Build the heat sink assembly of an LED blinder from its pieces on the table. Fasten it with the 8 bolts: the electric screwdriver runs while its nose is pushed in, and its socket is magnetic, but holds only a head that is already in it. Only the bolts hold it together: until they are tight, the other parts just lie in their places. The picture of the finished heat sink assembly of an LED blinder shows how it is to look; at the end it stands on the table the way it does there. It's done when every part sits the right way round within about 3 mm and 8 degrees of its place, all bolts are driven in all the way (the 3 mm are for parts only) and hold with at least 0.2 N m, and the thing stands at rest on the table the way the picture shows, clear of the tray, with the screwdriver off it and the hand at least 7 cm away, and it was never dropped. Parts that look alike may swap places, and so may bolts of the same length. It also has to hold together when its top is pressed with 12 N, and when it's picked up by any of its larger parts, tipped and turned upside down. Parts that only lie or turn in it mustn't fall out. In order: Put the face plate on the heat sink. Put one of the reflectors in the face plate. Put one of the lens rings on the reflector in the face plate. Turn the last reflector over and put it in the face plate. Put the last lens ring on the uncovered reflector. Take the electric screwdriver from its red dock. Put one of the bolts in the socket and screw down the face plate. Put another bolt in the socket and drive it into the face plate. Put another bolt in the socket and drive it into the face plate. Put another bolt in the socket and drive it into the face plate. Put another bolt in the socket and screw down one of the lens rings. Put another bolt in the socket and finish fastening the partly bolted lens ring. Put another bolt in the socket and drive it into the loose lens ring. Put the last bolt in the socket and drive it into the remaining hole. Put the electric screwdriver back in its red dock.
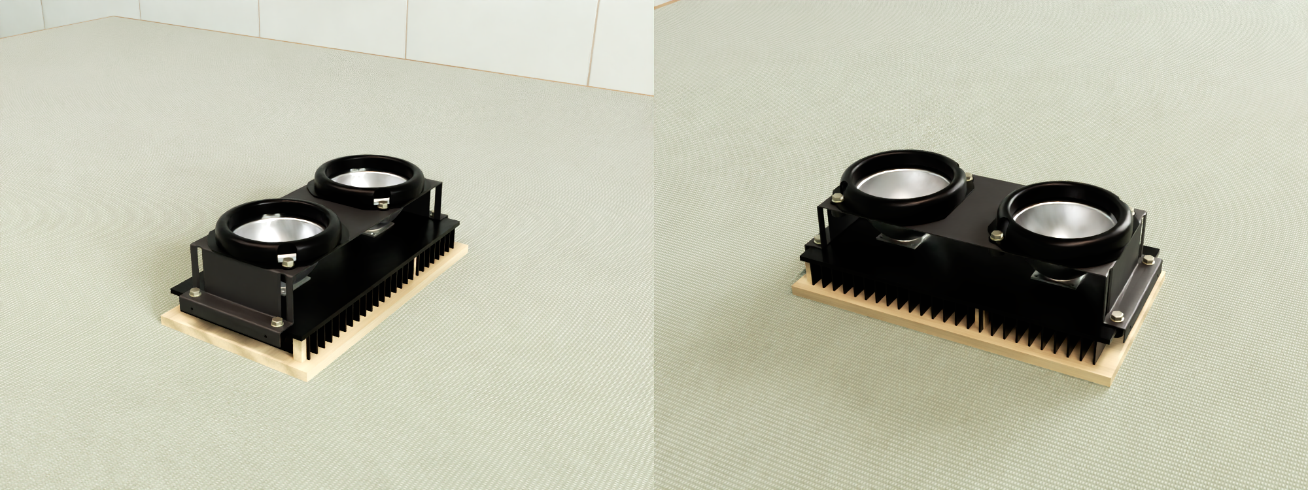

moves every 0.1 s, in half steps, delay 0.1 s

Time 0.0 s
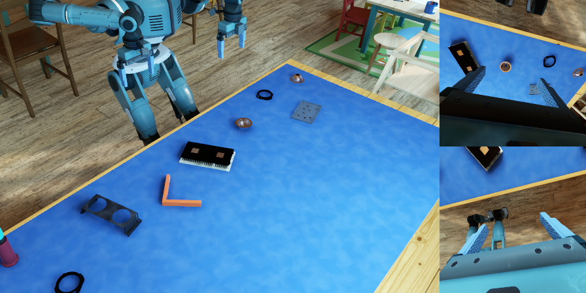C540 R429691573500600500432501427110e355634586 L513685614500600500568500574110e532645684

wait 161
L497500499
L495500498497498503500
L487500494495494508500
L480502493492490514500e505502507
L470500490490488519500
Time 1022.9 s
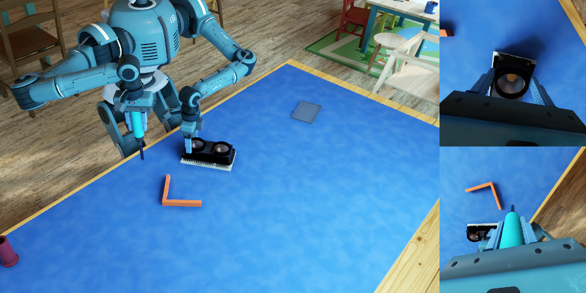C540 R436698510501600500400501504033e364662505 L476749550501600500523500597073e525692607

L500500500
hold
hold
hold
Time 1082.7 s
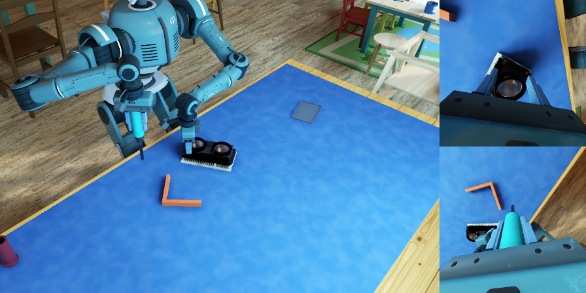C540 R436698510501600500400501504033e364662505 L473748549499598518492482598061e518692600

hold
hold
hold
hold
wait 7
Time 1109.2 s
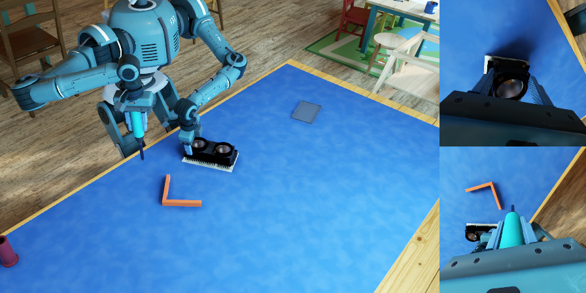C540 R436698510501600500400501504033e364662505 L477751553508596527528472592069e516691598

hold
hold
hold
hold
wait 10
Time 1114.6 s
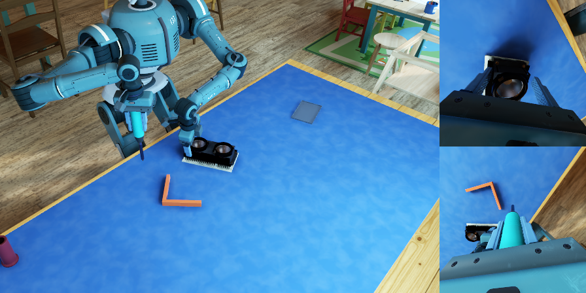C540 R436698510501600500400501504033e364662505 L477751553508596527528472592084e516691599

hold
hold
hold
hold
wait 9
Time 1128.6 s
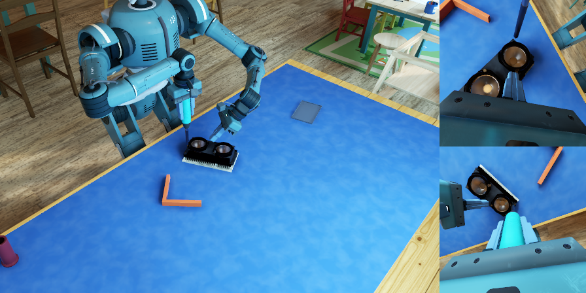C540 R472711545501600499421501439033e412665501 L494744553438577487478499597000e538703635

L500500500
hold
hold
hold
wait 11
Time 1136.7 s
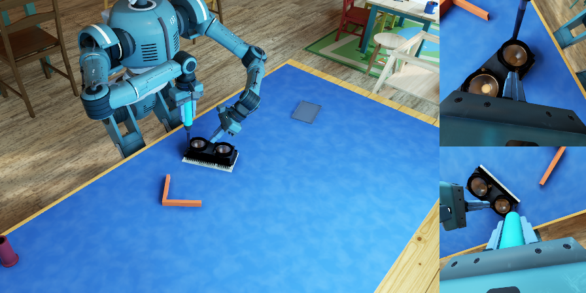C540 R473713545501600499421501439033e413666501 L494746553438577486478499597000e538703635

hold
hold
hold
hold
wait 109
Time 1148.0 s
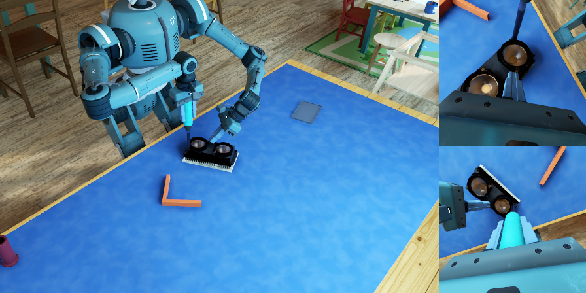C540 R474713545501600500421500439033e413666501 L494746553437577486478499597000e538703635

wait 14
R499500498
R499504498
R502508499
R502510499
hold
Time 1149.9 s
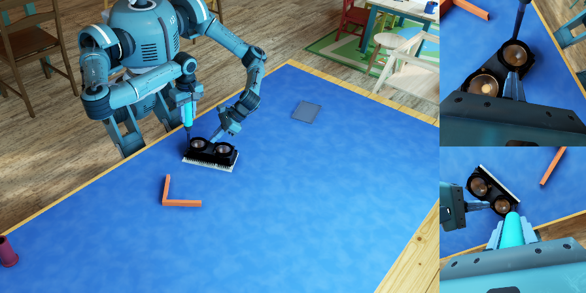C540 R474714545501600500421500439033e413667501 L494746553438577486478499597000e538703635

R500508500
hold
hold
R499508498
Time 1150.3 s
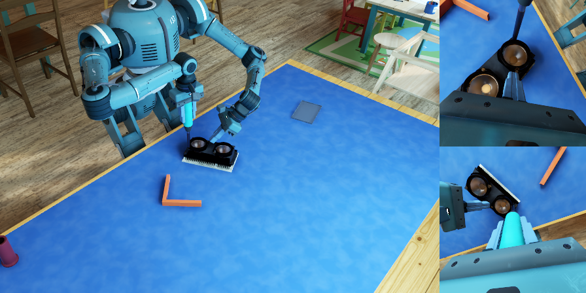C540 R474714545501600499421500439033e414667501 L494746553438577486478499597000e538703635

hold
hold
R501508497
hold
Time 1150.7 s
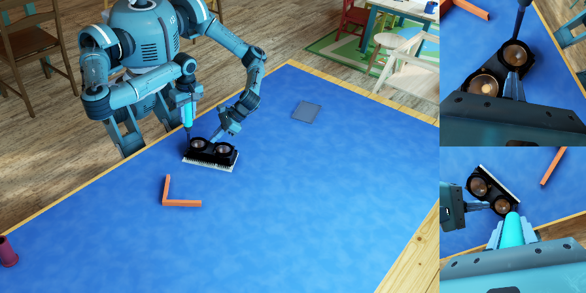C540 R474714545501600499421501439033e413667501 L494746553438577486478499597000e538703635

hold
hold
R502508499
hold
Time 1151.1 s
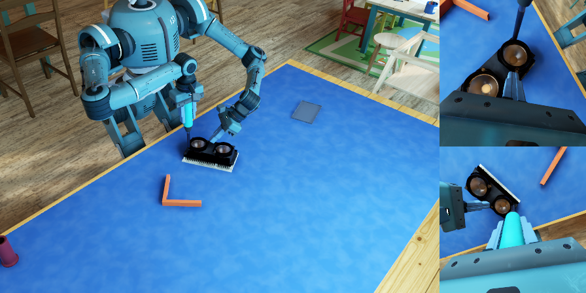C540 R474715545501600500421501439033e413667501 L494746553438577486478499597000e538703635

R500508500
hold
hold
R499508498
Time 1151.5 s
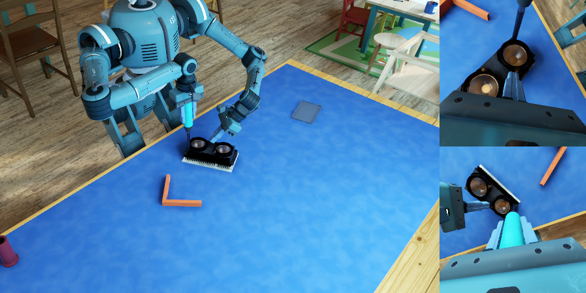C540 R474715545501600499421500439033e414667501 L494746553438577486478499597000e538703635

hold
hold
hold
hold
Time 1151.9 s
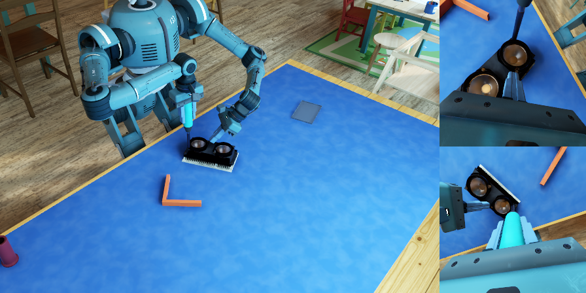C540 R474715545501600499421501439033e413667501 L494746553438577486478499597000e538703635

hold
R500510500
hold
hold
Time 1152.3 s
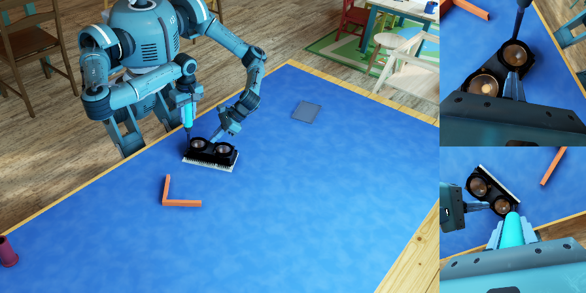C540 R474715545501600499421500439033e413667501 L494746553438577486478499597000e538703635

hold
hold
hold
hold
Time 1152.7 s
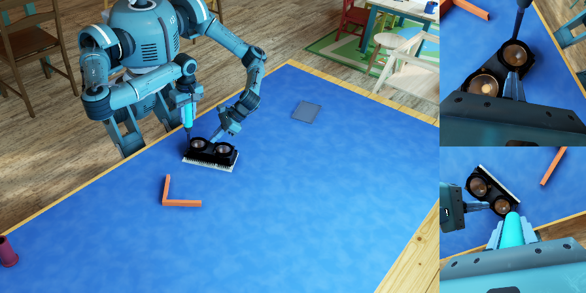C540 R474715545501600499421500439033e413667501 L494746553438577486478499597000e538703635

Re504558505
hold
hold
hold
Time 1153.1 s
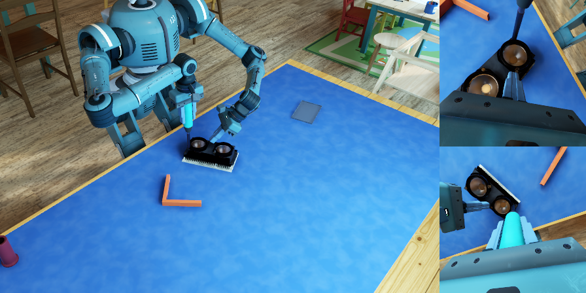C540 R474715545501600499421500439033e414674501 L494746553438577486478499597000e538703635

hold
hold
hold
R500508500
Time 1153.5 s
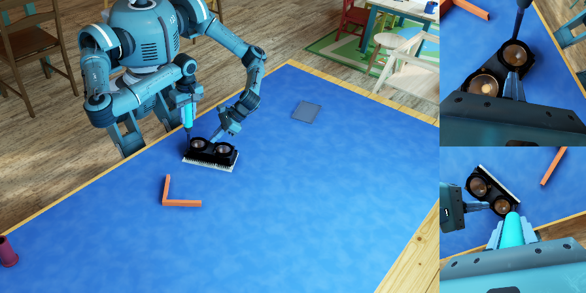C540 R474715545501600499421501439033e414674501 L494746553438577486478499597000e538703635

hold
R500508500
hold
hold
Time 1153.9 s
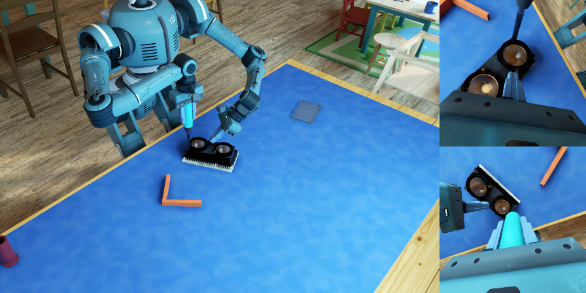C540 R474715545501600499421500439033e414674501 L494746553438577486478499597000e538703635

R500508500
hold
R500510500
hold
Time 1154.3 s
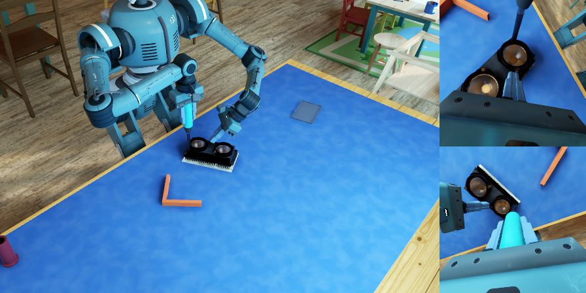C540 R474715545501600499421500439033e414674501 L494746553438577486478499597000e538703635

R500508500
hold
hold
hold
hold
hold
hold
R500510500
hold
R500508500
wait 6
Re500530504
hold
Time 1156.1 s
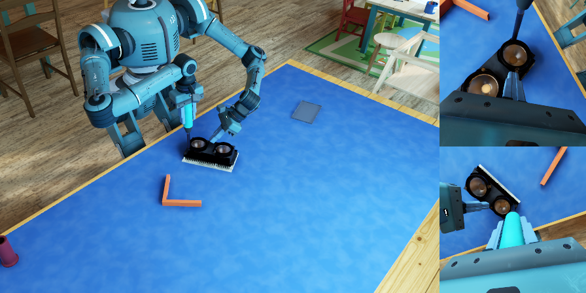C540 R474715545501600499421500439033e414674501 L494746553438577486478499597000e538703635

hold
hold
hold
hold
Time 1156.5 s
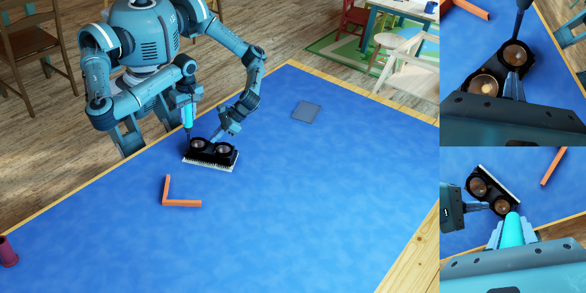C540 R474716545501600499421500439033e414678502 L494746553438577486478499597000e538702635

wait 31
R501504497
R501500497e497488497
R502498499e496480495
R502496499
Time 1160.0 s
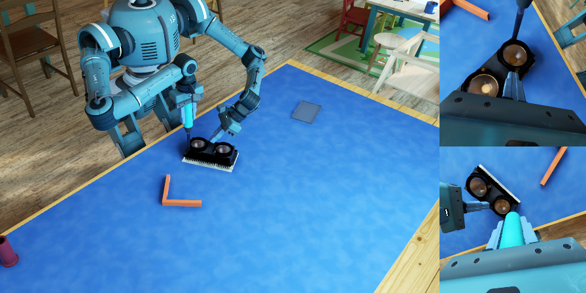C540 R474715545501600500421501439033e414677502 L494746553438577486478499597000e538702635

Re497488499
hold
R500498500
hold
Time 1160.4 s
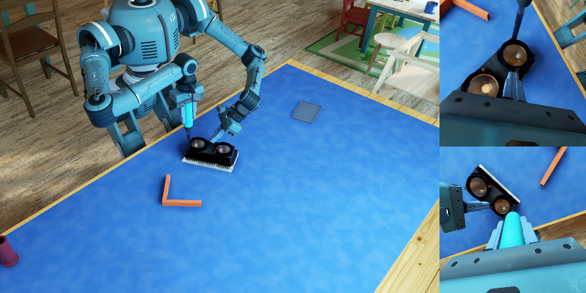C540 R474715545501600500421500439033e414674502 L494746553438577486478499597000e538701635

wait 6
R502502499
R502508499
R500512500
hold
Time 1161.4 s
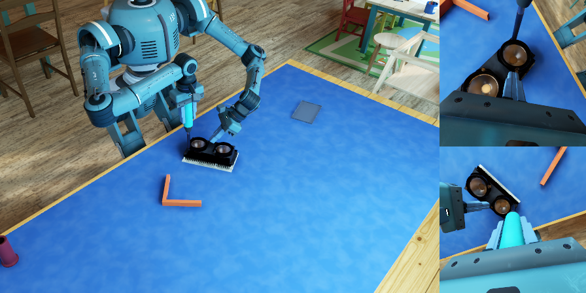C540 R474715545501600499421500439033e414674502 L494746553438577486478499597000e538701635

hold
hold
R501508497
hold
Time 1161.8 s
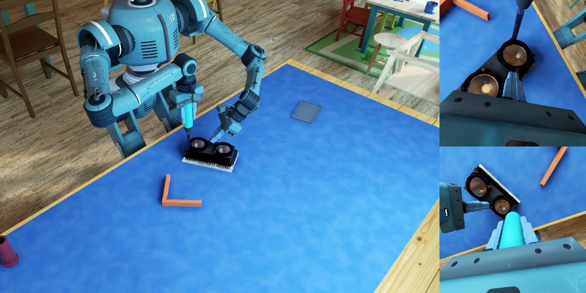C540 R474715545501600499421500439033e414674502 L494746553438577486478499597000e538702635

hold
R500508500
hold
hold
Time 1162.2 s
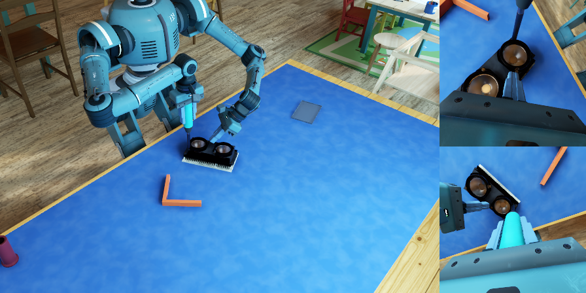C540 R474715545501600499421500439033e414674502 L494746553438577486478499597000e538702635

hold
R502510499
hold
R502508499
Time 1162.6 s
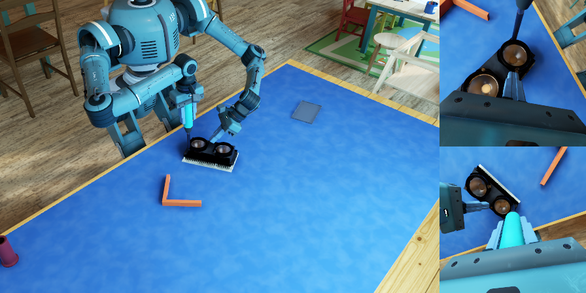C540 R474716545501600499421500439033e414674502 L494746553438577486478499597000e538702635

hold
hold
hold
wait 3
Re496520501
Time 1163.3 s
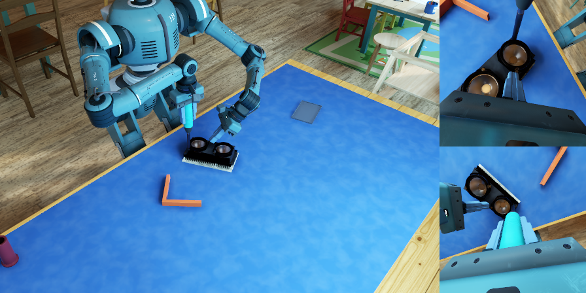C540 R474715545501600499421500439033e414674502 L494746553438577486478499597000e538702635

hold
hold
hold
hold
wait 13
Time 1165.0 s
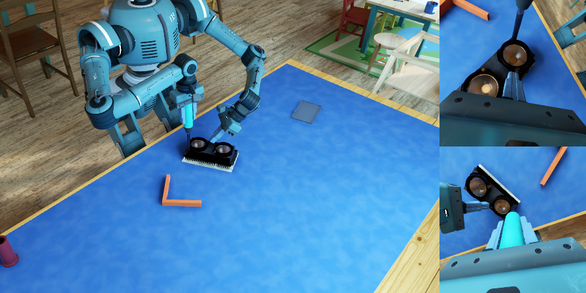C540 R474715545501600499421500439033e414676502 L494746553438577486478499597000e538701635

hold
hold
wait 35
R500506500
R500500500e495492498
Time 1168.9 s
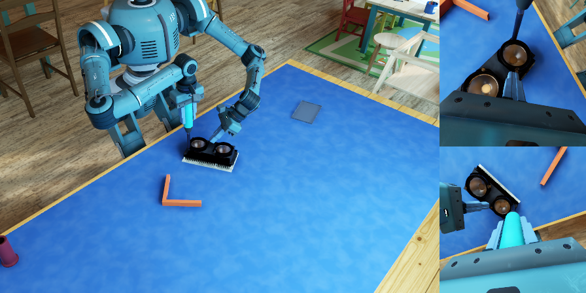C540 R474715545501600499421500439033e414676502 L494746553438577486478499597000e538701635

R500492500e496478495
R502484499e498470494
R502472499
R502462499e501470497
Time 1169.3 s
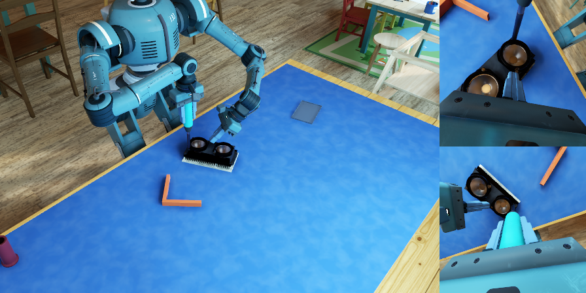C540 R474714545501600499421500439033e414673501 L494746553437577486478499597000e538702635

R500464500e499466498
R500466500e499464498 Le498504501
R500474500
hold
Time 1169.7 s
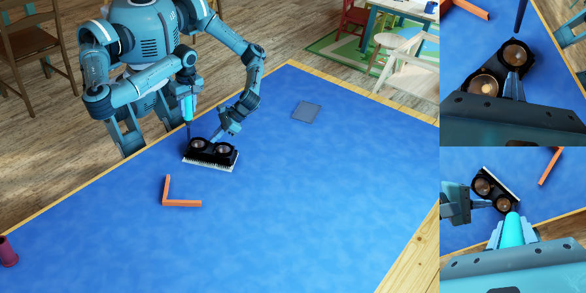C540 R474707545501600499421501439033e414666501 L494746553438577486478499597000e537701635

hold
hold
hold
hold
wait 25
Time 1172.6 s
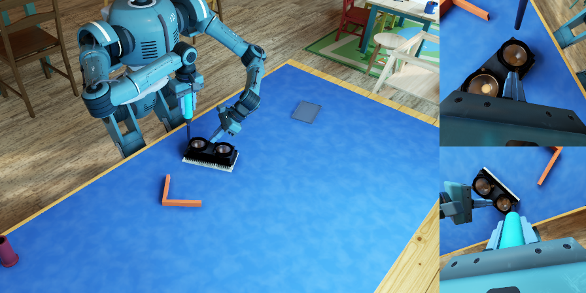C540 R474705545501600499421501439033e415665501 L494746553437577486478499597000e538702635

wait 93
R500496500
R499494498 L498504501
R500488496 L500494500
R502476493 L501476502
R506468487e496474500 L507454506499500498500
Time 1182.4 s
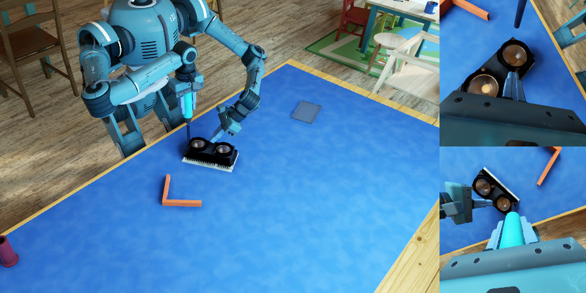C540 R474704544501600500421501439033e414664501 L494746553438577487478499597000e538701635

R512468470e487460499 L519436521502500493500e524466517
R517474450 L533428536502500489500
R519482443503500501500 L546432547502500484500
R517492449 L554446556506500483500
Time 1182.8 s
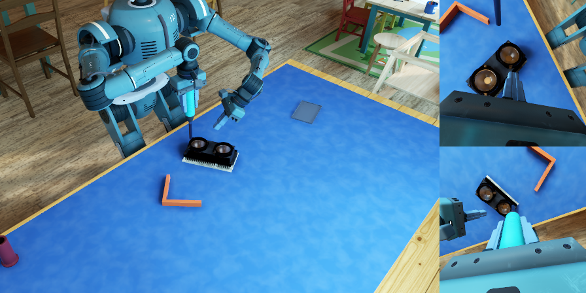C540 R476698538501600500421501439033e413658501 L498734557441580487477500597000e542695638

R513494463e496492500 L562448560505500481500
R509494479 L564452565505500479500
R503496492 L564456565505500479500
R501498497 L563460564505500479500
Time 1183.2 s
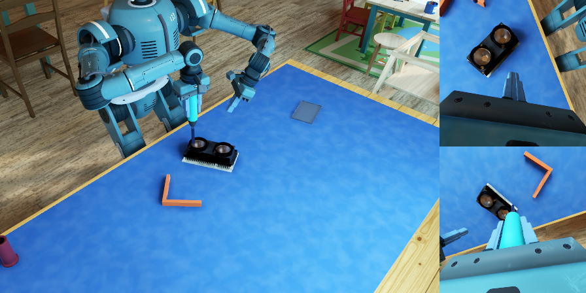C540 R479697530500600501421501439033e412658501 L512722572455589489477500597000e548686649

L563460564507502478500
L564460565507502478500
L565464567505500479500
L567466568505500479500
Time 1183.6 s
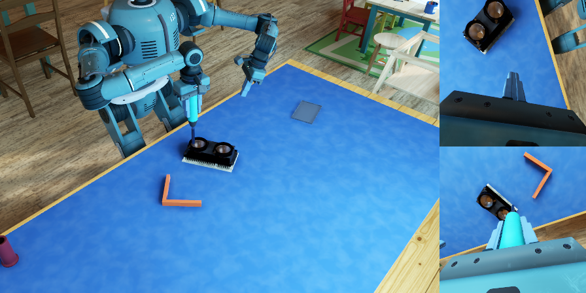C540 R479697530501600501421501439033e411658501 L525713585470595493477500597000e550678660

L569468568507500478500
L568468566507500478500
L570468565507500478500
L568468566507500478500
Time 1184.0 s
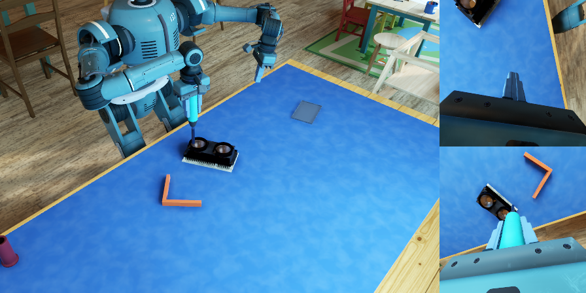C540 R479697530501600501421501439033e412658501 L540706599485599496477500597000e550673672

L561470558505500479500e490474547
L548478548504500483500
L532484533502500489500
L519492521502500493500
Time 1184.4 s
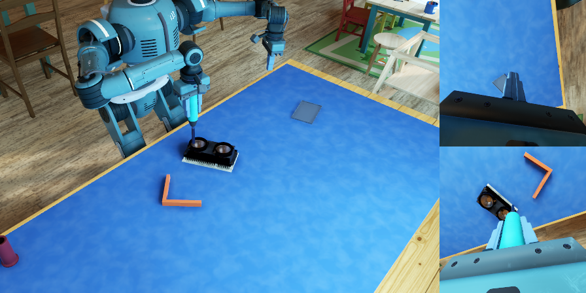C540 R479697530501600501421501439033e411657501 L551701610497600499477500597000e548668681

L510494509
hold
hold
hold
hold
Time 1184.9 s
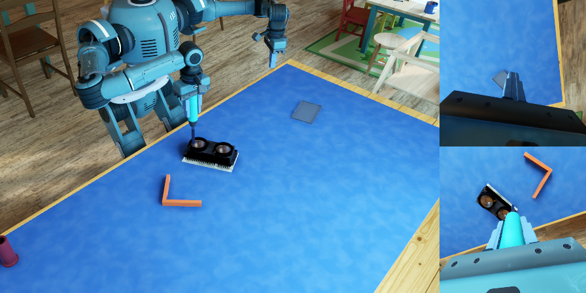C540 R479697530500600501421501439033e411657501 L554700612500600500477500597000e548667684

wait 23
B500498500
B500493500
B500488500
L497500499 B500483500
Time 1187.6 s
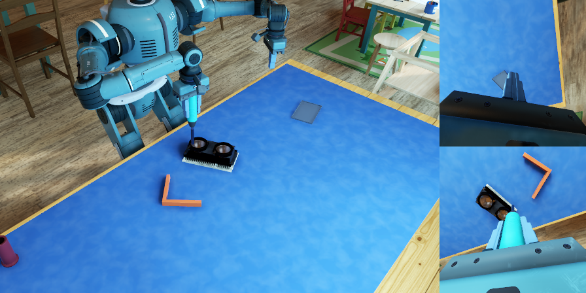C540 R478697529500600501421501439033e411657500 L552700611500600500477500597000e547667683

B500479500
B500475500
B501472500
B501469500
